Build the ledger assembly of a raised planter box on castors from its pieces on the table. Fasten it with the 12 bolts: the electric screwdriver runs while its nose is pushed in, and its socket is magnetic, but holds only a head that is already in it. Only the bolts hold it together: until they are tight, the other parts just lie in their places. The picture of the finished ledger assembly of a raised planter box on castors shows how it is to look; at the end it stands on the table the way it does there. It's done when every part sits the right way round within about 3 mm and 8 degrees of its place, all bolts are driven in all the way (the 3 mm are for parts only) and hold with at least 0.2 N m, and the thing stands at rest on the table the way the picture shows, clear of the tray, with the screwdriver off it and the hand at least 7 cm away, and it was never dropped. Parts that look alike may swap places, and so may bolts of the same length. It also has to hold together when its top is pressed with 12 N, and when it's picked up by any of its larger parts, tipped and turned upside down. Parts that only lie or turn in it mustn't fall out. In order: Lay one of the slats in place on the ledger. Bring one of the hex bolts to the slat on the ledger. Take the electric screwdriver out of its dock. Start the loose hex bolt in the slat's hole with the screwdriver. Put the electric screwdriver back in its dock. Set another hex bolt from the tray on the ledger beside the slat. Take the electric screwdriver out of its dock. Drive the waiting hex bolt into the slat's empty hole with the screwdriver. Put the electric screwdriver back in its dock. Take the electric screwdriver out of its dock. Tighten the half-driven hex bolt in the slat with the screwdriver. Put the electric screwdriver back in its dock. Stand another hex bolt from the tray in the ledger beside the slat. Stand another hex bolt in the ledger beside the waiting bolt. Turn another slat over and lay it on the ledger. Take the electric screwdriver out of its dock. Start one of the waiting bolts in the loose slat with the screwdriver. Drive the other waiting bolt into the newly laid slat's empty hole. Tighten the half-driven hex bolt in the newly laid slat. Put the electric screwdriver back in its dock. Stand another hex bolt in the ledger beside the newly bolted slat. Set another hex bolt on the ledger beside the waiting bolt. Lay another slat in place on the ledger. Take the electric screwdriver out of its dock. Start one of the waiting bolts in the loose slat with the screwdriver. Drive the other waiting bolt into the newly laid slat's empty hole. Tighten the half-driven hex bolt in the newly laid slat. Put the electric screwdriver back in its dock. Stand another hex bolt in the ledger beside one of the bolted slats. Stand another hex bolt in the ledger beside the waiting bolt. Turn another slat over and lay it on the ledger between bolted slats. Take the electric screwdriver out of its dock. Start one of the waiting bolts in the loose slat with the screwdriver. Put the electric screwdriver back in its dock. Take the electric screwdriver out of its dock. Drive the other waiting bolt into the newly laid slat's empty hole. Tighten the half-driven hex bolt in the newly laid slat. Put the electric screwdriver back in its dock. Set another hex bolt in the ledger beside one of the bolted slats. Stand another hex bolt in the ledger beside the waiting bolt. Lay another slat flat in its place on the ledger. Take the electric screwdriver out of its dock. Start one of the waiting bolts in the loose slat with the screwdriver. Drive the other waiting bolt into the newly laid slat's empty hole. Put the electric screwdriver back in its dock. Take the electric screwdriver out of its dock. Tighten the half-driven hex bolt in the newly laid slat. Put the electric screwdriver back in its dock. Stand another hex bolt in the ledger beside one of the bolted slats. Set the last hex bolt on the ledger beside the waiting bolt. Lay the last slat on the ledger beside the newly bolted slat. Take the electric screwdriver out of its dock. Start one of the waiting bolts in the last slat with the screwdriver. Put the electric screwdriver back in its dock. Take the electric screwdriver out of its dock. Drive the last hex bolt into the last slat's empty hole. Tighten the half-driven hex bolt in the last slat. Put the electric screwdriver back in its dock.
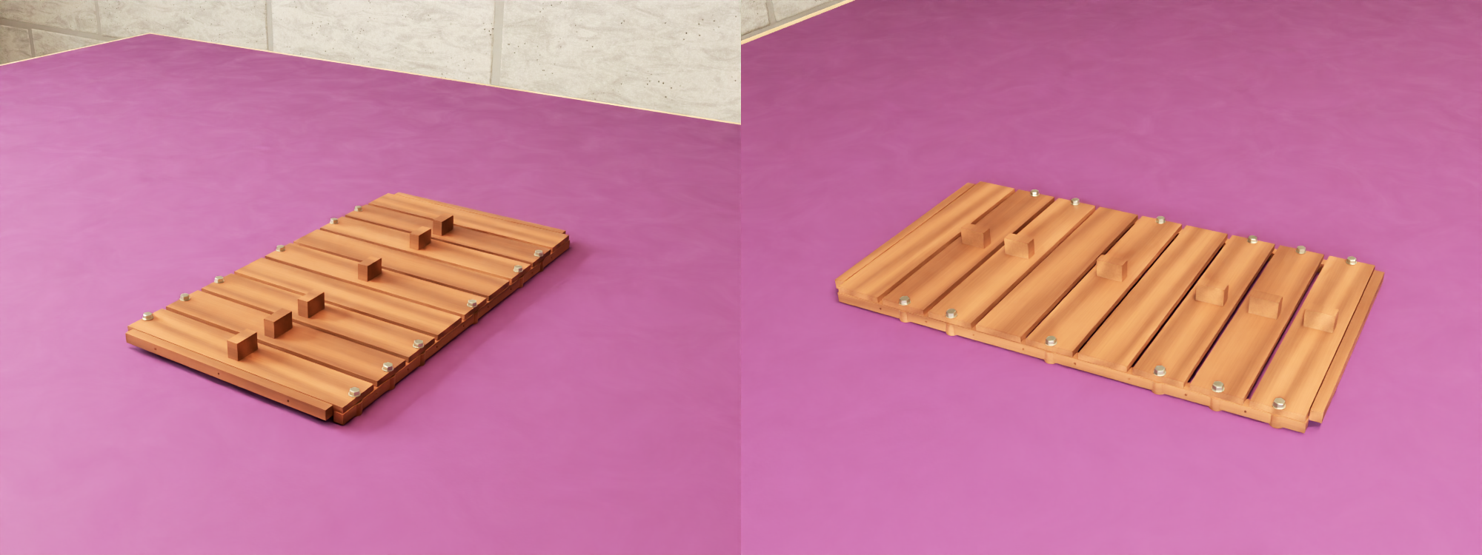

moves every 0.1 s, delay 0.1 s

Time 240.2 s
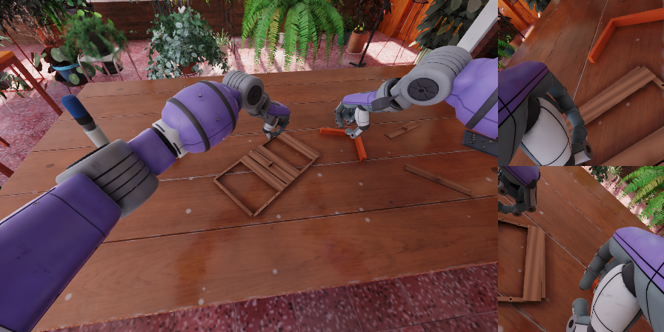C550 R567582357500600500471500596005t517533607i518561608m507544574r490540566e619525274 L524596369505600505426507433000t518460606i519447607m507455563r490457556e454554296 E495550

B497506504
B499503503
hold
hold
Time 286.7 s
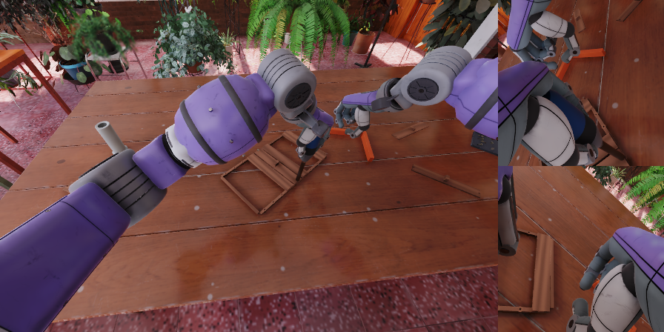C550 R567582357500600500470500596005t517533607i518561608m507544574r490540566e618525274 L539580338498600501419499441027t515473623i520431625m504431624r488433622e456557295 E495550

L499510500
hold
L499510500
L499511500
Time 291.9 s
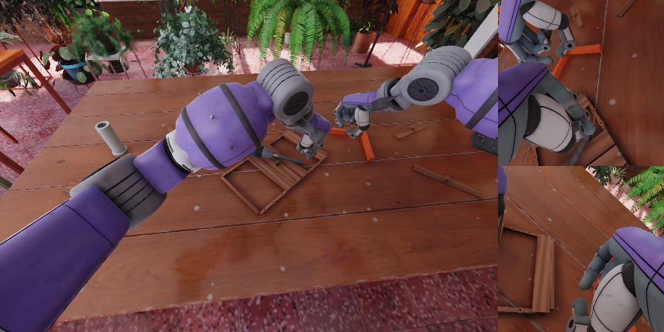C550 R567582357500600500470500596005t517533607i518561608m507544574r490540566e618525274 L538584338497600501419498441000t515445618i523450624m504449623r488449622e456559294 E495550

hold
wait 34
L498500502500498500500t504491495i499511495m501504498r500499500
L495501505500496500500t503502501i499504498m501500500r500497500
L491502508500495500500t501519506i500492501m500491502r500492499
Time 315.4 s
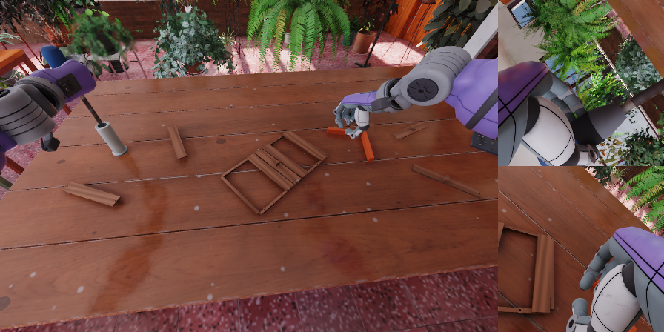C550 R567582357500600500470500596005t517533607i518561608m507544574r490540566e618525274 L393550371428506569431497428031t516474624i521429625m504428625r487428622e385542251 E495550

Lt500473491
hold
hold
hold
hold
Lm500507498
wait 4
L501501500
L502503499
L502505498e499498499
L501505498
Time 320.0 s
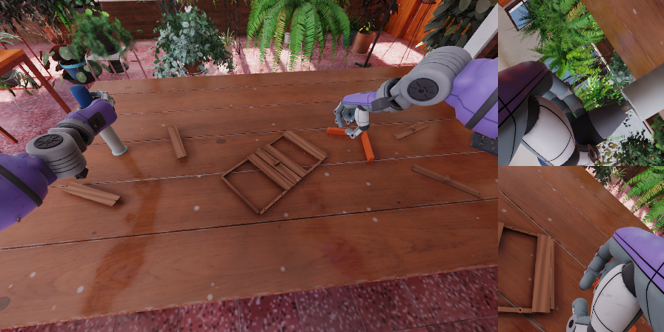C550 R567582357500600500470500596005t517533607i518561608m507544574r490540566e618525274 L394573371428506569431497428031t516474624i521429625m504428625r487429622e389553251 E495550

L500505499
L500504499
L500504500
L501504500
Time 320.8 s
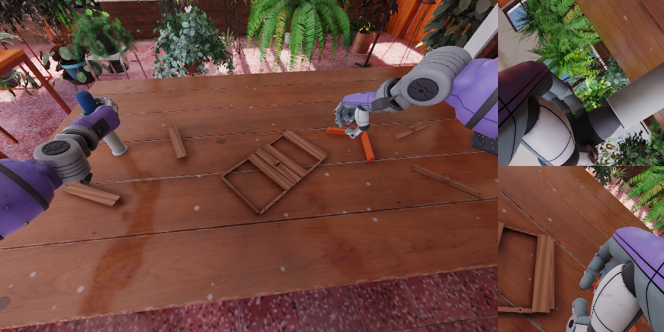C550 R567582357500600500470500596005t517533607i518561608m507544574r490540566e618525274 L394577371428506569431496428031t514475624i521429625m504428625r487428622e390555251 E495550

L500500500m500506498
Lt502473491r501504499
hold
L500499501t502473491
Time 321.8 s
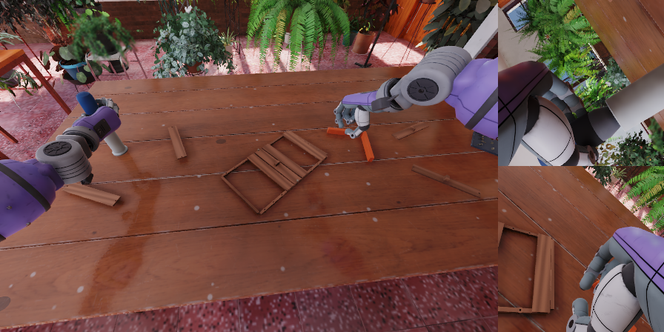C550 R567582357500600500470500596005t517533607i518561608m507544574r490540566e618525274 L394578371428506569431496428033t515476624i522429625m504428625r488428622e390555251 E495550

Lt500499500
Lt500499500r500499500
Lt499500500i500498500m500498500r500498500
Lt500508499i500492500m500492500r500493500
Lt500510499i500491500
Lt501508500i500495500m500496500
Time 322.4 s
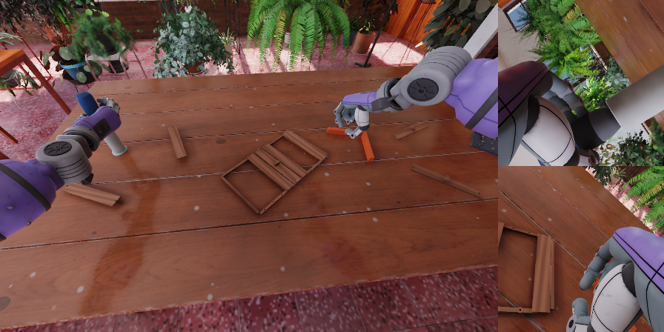C550 R567582357500600500470500596005t517533607i518561608m507544574r490540566e618525274 L394578371428506569431496428044t514482624i522424625m504423625r488423622e390555251 E495550

Lt501501500i499500500m500501500r500500499
Lt500504500i499496500m500496500r500495499
Lt500506500i500493500m500492500r500492500
Li500493500
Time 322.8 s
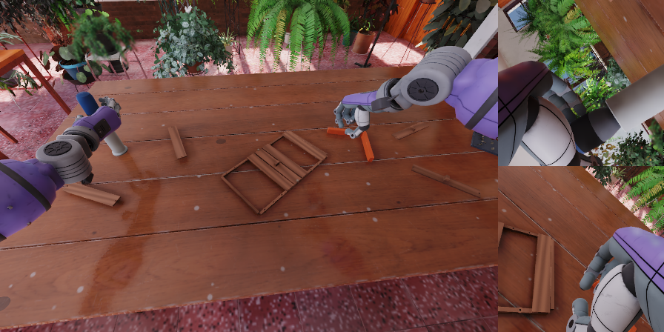C550 R567582357500600500470500596005t517533607i518561608m507544574r490540566e618525274 L394578371428506569431496428054t515488624i521419625m504419625r488418621e390555251 E495550

hold
hold
Lt500500501i500501500m500501500r500501500
Lt500503500i500497500m500498500r500497500
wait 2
Lm500499500
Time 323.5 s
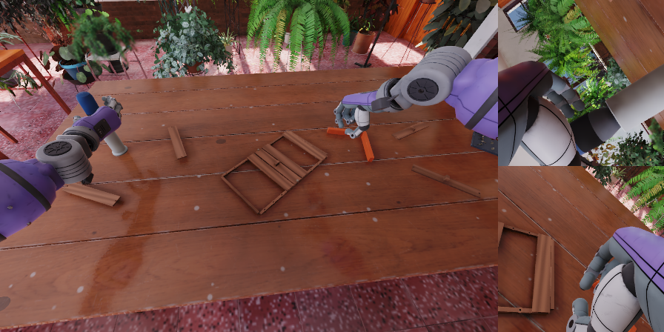C550 R567582357500600500470500596005t517533607i518561608m507544574r490540566e618525274 L394578371428506569431496428067t515494624i521412625m504413625r488412622e390555251 E495550

L504500497
L509499491
L514499487
L515498485
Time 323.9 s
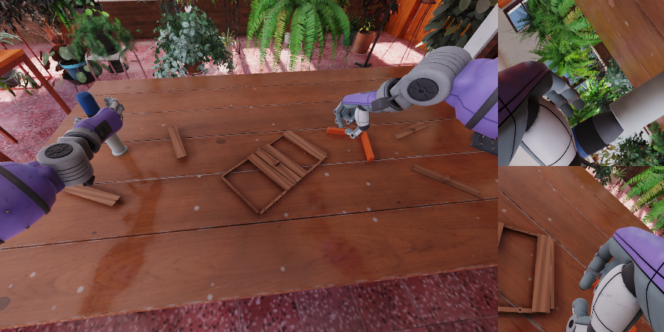C550 R567582357500600500470500596005t517533607i518561608m507544574r490540566e618525274 L396577369428506569431496428070t515495624i521411625m504411625r488410622e389555250 E495550

L516498485
L515499485
L515499485
L514499486
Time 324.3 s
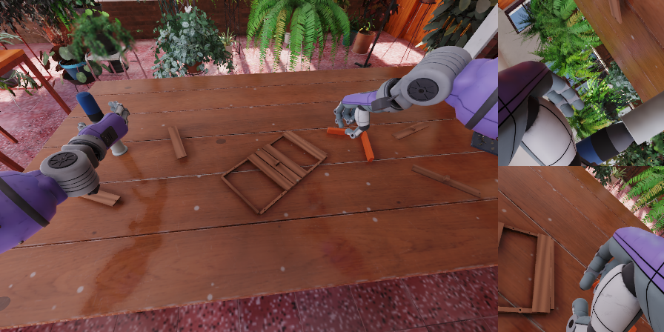C550 R567582357500600500470500596005t517533607i518561608m507544574r490540566e618525274 L403577362428506569431496428070t515495624i521411625m504411625r488410622e388555247 E495550

L510499491
L504499496
hold
hold
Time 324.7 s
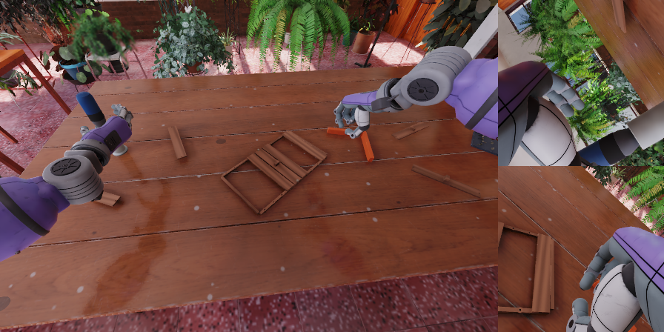C550 R567582357500600500470500596005t517533607i518561608m507544574r490540566e618525274 L407576359428506569431496428070t515495624i521411625m504411625r488410622e387555246 E495550

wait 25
L500494499500500499500
L500487498500499498500t500499500i500502500m500501500r500501500
L500485496499496493500r500502500
L501488493498493488500t500497500i500502500m500502500r500501500
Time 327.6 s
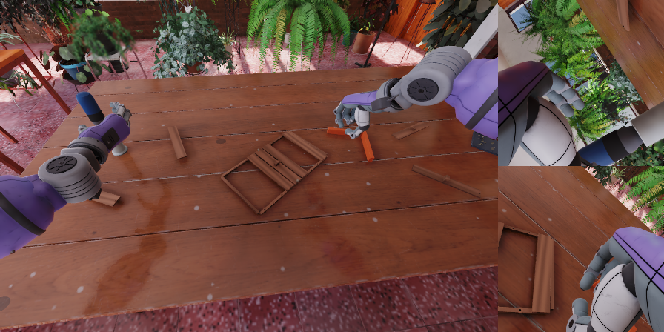C550 R567582357500600500470500596005t517533607i518561608m507544574r490540566e618525274 L407575358428507569431497428070t515495624i521411625m504411625r488410622e387554245 E495550

L502491492497491486500t500495500i500502500m500501500r500502500
L502493491497491485500t500490500i500505500m500503500r500503500
L502492491497491484500t501485500i500509500m500505500
L501492491497491484500t501485499i500509500m500506500r500503500e499495505
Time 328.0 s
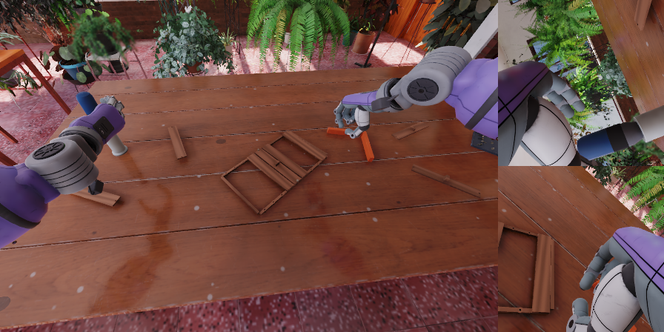C550 R567582357500600500470500596005t517533607i518561608m507544574r490540566e618525274 L407570355423522561439505421064t515492624i521413625m504413625r488412622e386552246 E495550

L501492493497491485500t500504500i500499500m500502500
L500492493497490485500
L499492495497490485500
L499491497498491484500
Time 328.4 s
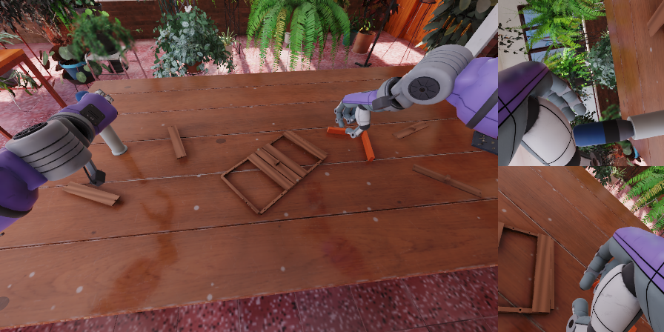C550 R567581357500600500471500596005t517533607i518561608m507544574r490540566e618525274 L407567351424542549452515413049t515482624i521420625m504418625r488415622e386550248 E495550

L498492499498491485500t500502500
L497492499497491485500
L496492501497491484500
L496493503497491485500
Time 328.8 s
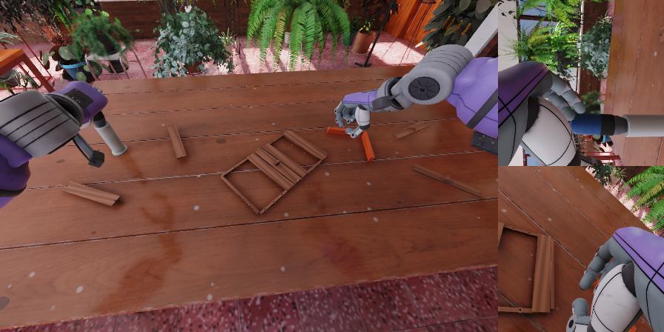C550 R567581357500600500471500596005t517533607i518561608m507544574r490540566e618525274 L407564349431563535472521406058t515489624i521417625m504417625r488416622e387549251 E495550

L494493507497490485500
L492493510497490485500e506496514
L491492512497491485500
L491493512498491485500
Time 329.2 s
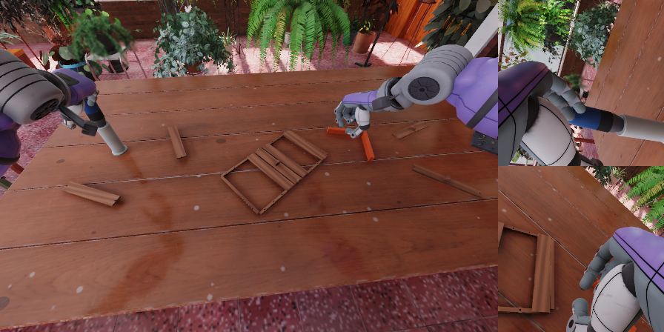C550 R567581357500600500471500596005t517533607i518561608m507544574r490540566e618525274 L405562351441577524488521403058t515490624i521417625m504417625r488416622e390549257 E495550

L490493513498491485500
L489493515497491484500
L489493518497491484500
L488494520498491485500
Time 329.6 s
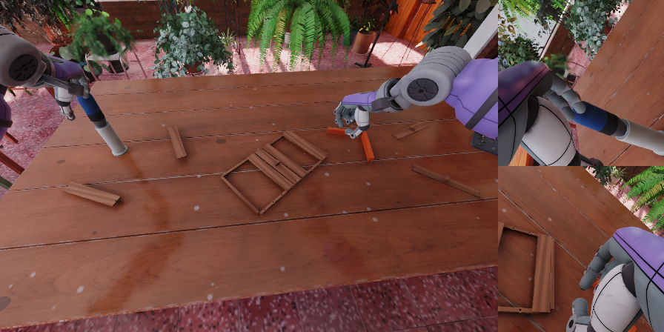C550 R567582357500600500470500596005t517533607i518561608m507544574r490540566e618525274 L401560357461591513508517402058t515490624i521417625m504417625r488416622e393548264 E495550

L487493520498491485500
L487493519498491486500
L488493518498491486500
L489494518498491487500
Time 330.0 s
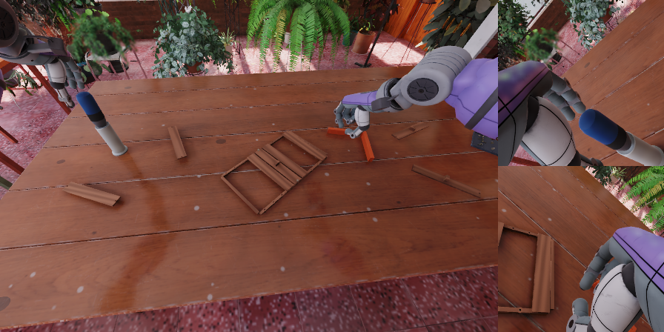C550 R567582357500600500471500596005t517533607i518561608m507544574r490540566e618525274 L396557365481598505524509403058t515490624i521417625m504417625r488416622e399544273 E495550

L490494515498493489500
L493496510499495492500
L496498505500497496500
hold
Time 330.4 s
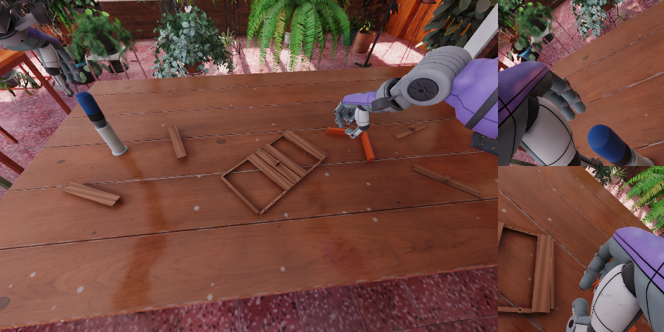C550 R567582357500600500471500596005t517533607i518561608m507544574r490540566e618525274 L393555371498600500535501406058t515490624i521417625m504417625r488416622e404539280 E495550

hold
L499500500500500500500
hold
hold
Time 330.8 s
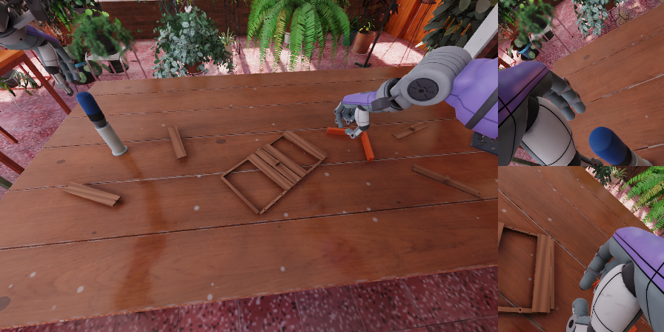C550 R567582357500600500470500596005t517533607i518561608m507544574r490540566e618525274 L392555371499600500536501407058t515490624i521417625m504417625r488416622e404538281 E495550

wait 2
L501503500t500499500i500501500r500501500
L502512502498500501500
L503521503496500501500r500502500
L503527502496500501500t500499500i500501500m500501500
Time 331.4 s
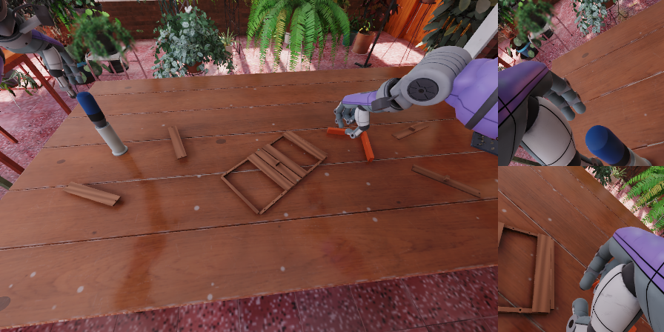C550 R567582357500600500471500596005t517533607i518561608m507544574r490540566e618525274 L393558372499600499536499407057t515489624i521417625m504417625r488416622e405539281 E495550

L502530501497500501500m501500500r499502500
L500529500498500501500t500495500i500503500m500501500
L499527499t500490500i500505500m500503500
L499524499t501484498i500509499m500505499r500501500
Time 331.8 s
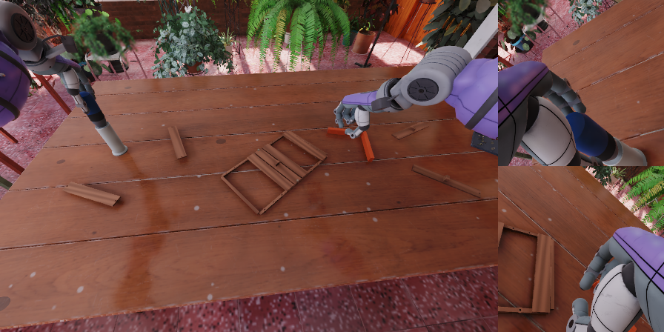C550 R567582357500600500470500596005t517533607i518561608m507544574r490540566e618525274 L393570372497600494536496407053t515486624i521419625m504418625r487418622e406543281 E495550

L499519499t500502500i500499500m500501500
L499511500
Lt499510501
Lt500504500
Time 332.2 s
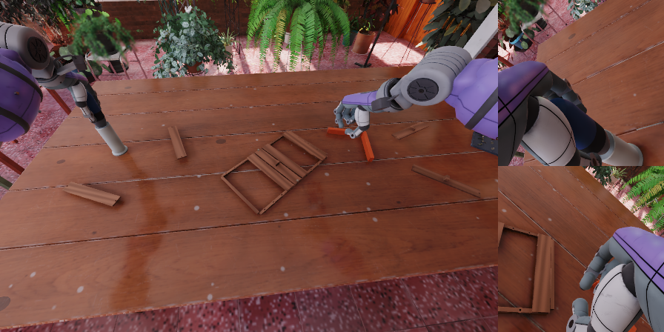C550 R567582357500600500470500596005t517533607i518561608m507544574r490540566e618525274 L393577372497600494536496407048t515483624i521421625m504420625r487419622e406547280 E495550

L501500500
hold
L501502500
L501504499
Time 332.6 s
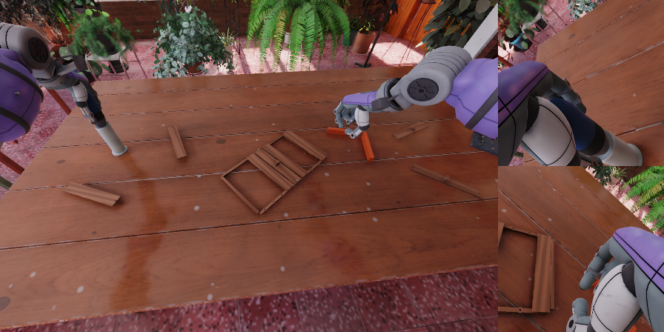C550 R567582357500600500470500596005t517533607i518561608m507544574r490540566e618525274 L393577372497600494536496407053t515487624i521420625m504419625r487419622e406547280 E495550

L501505499
L500505499
L500505499
L500505499500500499500
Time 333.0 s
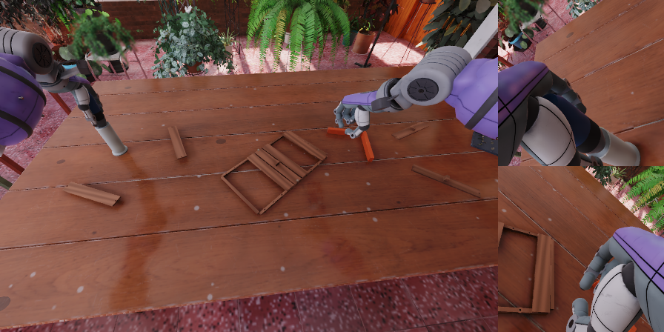C550 R567582357500600500470500596005t517533607i518561608m507544574r490540566e618525274 L393579371497600494536496407053t515487624i521420625m504419625r487419622e406548279 E495550

L500505500
L500506500
L500506500
L500506500
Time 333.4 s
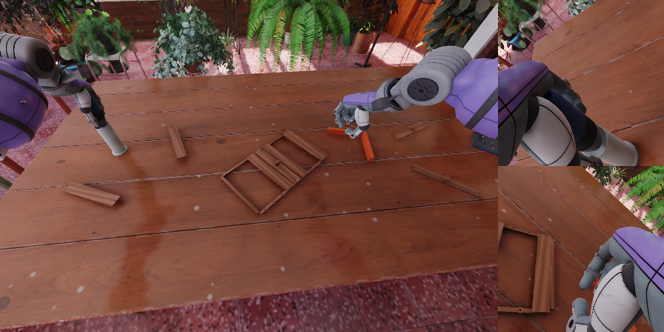C550 R567582357500600500470500596005t517533607i518561608m507544574r490540566e618525274 L393581371498600495536496407053t515487624i521420625m504419625r487419622e406549279 E495550

L500500500
hold
hold
hold
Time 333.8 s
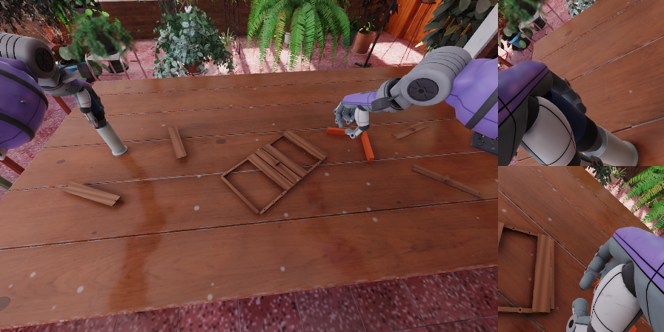C550 R567582357500600500470500596005t517533607i518561608m507544574r490540566e618525274 L393581372498600494536496407053t515487624i521420625m504419625r487419622e406549279 E495550

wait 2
Lt500496500i500503500m500503500r500504500
L499500500t500495500i500505500m500505500r500505500
L499501500500500501500t500495500i500505500r500505500
L499501500t500496500i500505500m500505500r500506500
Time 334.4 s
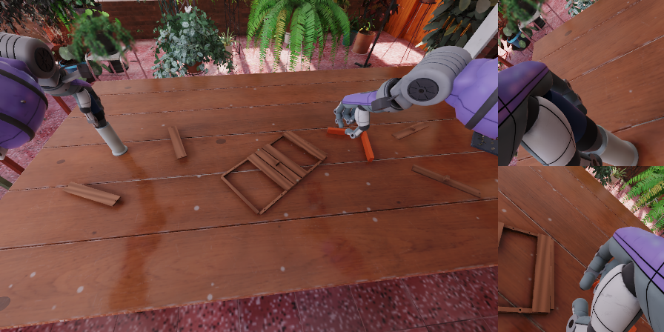C550 R567582357500600500470500596005t517533607i518561608m507544574r490540566e618525274 L393581372498600494536495407046t515484624i521423625m504423625r487423622e406549279 E495550

Lt500496500i500505500m500505500
hold
Lm500501500
Lt501488498i500507499m500503499
Lt501481496i500510498m500505499r500503500
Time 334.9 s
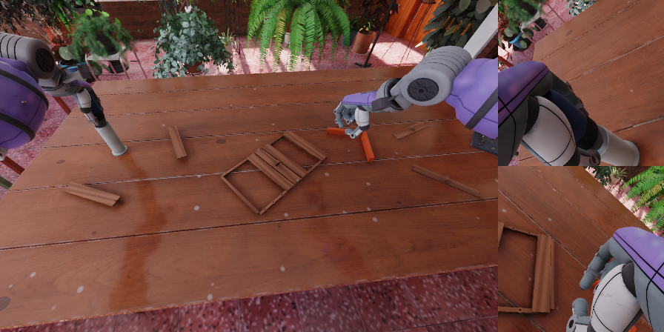C550 R567582357500600500470500596005t517533607i518561608m507544574r490540566e618525274 L393581372497600494536496407036t515479624i521428625m504428625r487428622e406549279 E495550

Lt502473492i500515496m500508498r500506500
Lt503471490i499516495m500507498
Lt503470489i499518495m500508498r500504500
Lt503470489r500503500
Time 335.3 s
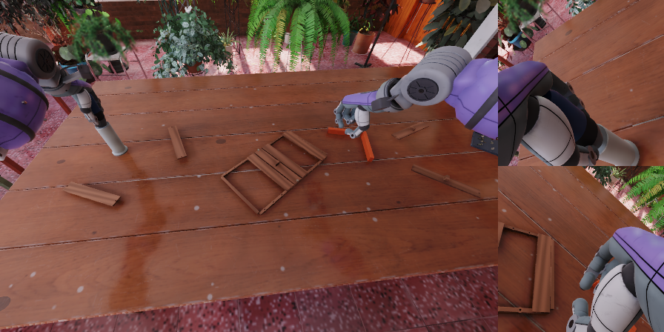C550 R567582357500600500470500596005t517533607i518561608m507544574r490540566e618525274 L393581371497600494536496407028t515475624i521432625m504433624r487433622e406549279 E495550

hold
hold
hold
Li499518494
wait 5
L500496501
L500490501
